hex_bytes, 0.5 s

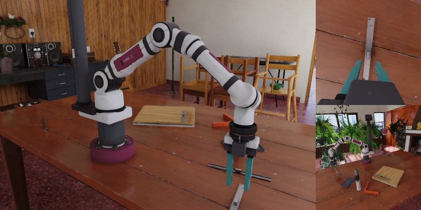R 214 400 608, 0 100 0, -88 0 47, 34. Camera 457, 0 28 96, 100 1 0

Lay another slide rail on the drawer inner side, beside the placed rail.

8A47D59BF80080080091E
